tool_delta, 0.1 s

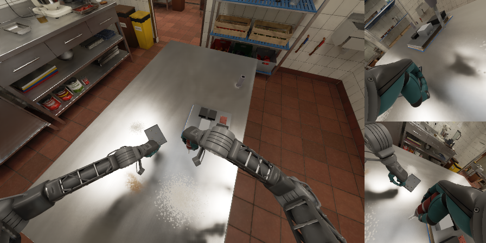R 35 533 204, 1 100 -3, -60 3 80, 27, tips 15 25 124, 24 66 125, 6 67 125, -10 43 56. L -161 701 219, -4 100 6, -66 2 -75, 0, tips 17 -40 106, 19 -52 108, 6 -44 69, -10 -42 61. Base. Head 0 58. Camera 1476, 0 85 52, 100 0 0

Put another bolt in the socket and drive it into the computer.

R499502499501502500485t503531489i498484495m500486494r500500500 L507508499502500519500t500498499i501503498m500500500r500500499
